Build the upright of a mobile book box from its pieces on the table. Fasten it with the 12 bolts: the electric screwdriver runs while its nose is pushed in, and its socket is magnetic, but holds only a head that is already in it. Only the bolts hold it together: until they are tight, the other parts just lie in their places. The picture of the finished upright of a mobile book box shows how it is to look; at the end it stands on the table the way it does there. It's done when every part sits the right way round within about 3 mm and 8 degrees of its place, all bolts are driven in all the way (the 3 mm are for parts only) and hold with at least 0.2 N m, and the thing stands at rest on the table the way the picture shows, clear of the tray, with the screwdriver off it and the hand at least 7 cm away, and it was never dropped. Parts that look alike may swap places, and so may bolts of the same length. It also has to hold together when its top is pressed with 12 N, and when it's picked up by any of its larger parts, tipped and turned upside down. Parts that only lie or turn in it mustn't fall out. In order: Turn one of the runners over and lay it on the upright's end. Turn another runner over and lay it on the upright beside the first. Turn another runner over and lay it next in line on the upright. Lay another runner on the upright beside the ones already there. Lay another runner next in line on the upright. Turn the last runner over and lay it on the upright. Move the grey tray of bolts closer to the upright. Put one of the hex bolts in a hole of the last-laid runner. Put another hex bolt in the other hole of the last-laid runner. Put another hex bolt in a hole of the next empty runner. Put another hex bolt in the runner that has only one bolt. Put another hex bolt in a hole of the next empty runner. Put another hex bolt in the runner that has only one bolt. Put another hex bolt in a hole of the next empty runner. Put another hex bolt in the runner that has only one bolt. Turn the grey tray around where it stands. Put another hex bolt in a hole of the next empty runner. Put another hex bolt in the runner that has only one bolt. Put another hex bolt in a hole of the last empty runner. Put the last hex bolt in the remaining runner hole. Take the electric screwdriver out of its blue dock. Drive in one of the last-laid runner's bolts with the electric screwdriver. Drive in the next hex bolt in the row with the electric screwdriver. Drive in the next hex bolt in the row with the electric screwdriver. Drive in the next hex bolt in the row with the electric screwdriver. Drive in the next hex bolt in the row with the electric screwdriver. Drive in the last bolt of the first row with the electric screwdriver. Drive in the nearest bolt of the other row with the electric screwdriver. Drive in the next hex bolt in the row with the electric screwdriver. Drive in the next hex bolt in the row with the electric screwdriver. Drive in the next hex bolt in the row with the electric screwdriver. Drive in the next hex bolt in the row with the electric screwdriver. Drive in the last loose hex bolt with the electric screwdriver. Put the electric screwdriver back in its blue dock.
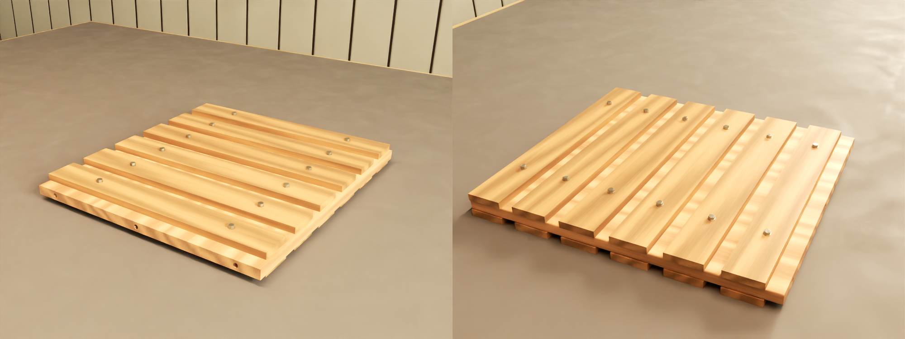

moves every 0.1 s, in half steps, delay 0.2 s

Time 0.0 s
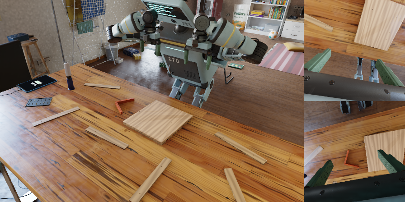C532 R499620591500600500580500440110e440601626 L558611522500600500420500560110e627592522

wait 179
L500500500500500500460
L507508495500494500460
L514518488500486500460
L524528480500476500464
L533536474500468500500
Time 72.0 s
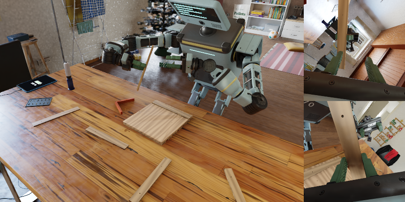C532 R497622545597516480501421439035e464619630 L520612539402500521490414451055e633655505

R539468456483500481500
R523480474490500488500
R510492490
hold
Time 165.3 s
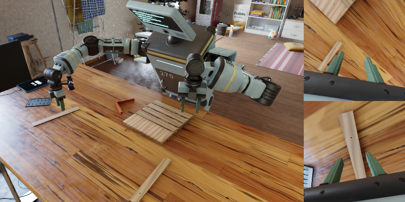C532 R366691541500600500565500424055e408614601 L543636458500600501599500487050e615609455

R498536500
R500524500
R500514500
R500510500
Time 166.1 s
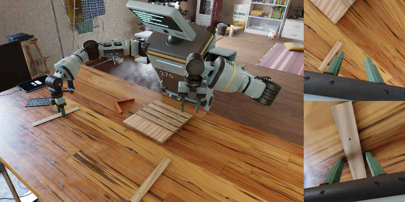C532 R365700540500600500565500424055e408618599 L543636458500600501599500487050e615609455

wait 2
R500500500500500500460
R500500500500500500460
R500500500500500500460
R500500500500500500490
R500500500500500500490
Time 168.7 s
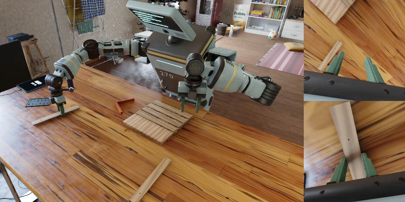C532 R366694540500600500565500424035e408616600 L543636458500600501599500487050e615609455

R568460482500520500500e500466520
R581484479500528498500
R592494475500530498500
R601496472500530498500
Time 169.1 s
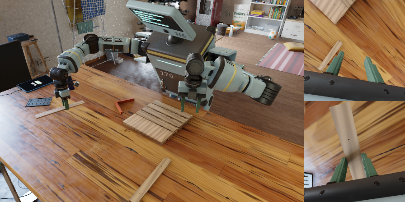C532 R380685537499600500554500416035e408609605 L543636458500600501599500487050e616608455

R603494471500530500500e502482488
R605496471500528500500
R606494469500528498500
R605496473500530498500e506486469
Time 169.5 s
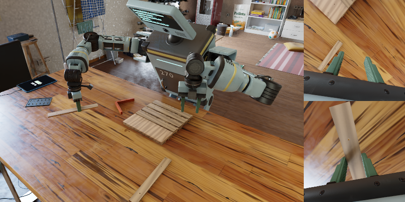C532 R402684530499600500535501406035e408605603 L543636458500600501599500487050e616607455

R603494473498530500500
R605494471498528500500
R603492471500528498500e514484448
R605496471500530498500 Le500500500
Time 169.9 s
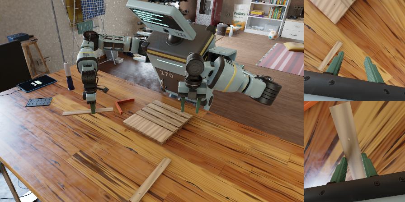C532 R428683524500600500511500401035e410603596 L543636458500600501599500487050e616608455

R603496473500530500500
R604492469500528500500
R605500473500528498500
R603494471498530498500
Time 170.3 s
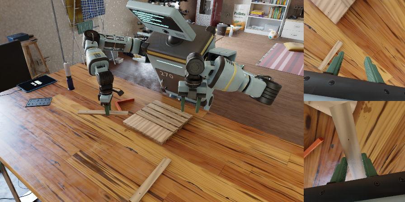C532 R447683518499600501491501400035e414599581 L543636458500600501599500487050e616608455

R603494473500530498500
R605494473500528500500
R605494473500528500500e553488424
R603494473500530500500
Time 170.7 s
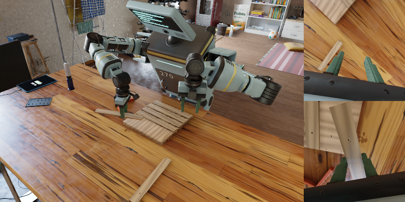C532 R470681512500600501470501405035e423598565 L543636458500600501599500487050e616608455

R603494471500530500500
R603498471500528498500
R601496472498528498500e570496440
R592496475498526500500
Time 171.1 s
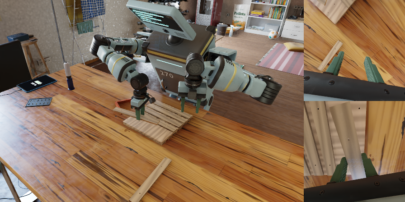C532 R493680506500600501450501413035e436597550 L543636458500600501599500487050e616608455

R573496481500520500500
R550496485500512500500
R523500494500506500500
hold
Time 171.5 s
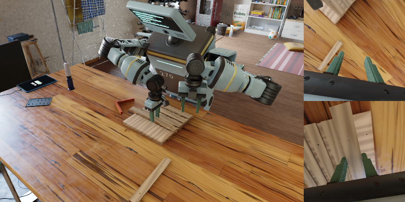C532 R509680501500600501437501422035e449596541 L543636458500600501599500487050e616608455

R498500500
hold
hold
hold
hold
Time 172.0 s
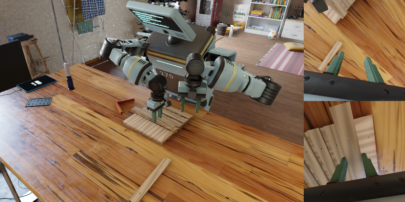C532 R509680501500600501437501423035e449596540 L543636458500600501599500487050e616608455

R498508502
R490528508
R483546513
R481552513498500500500
R486548512
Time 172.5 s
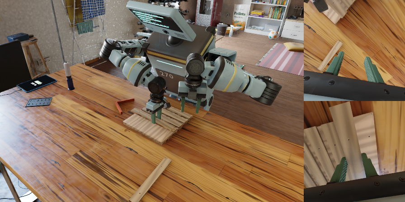C532 R508685503500600501437501423035e448599540 L543636458500600501599500487050e616608455

R493538507
R497528504e503510496
R500518500
R500510500
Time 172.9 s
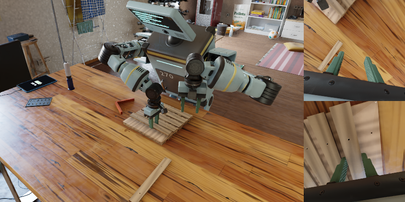C532 R505694504500600500437500423035e447603540 L543636458500600501599500487050e616609455

R500504500
R500504500
R498502498
R497502495
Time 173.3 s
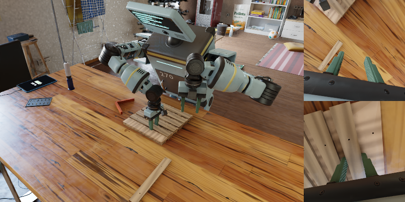C532 R506695504500600500436500423035e447604540 L543636458500600501599500487050e615609455

R498502498
R500502500
R502502502
R504502503
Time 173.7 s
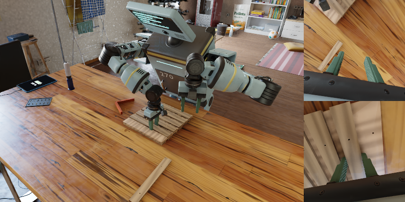C532 R506696504500600500436500423035e447604540 L543636458500600501599500487050e615609455

R502502500
R500502498
R498504498
hold
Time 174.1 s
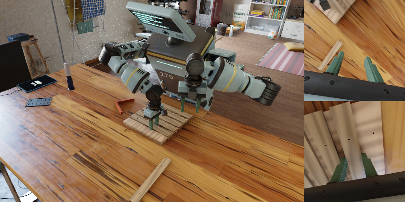C532 R506696505500600500437500423035e447604540 L543636458500600501599500487050e615609455

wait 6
R500504500500500500514
R500504500500500500506
hold
hold
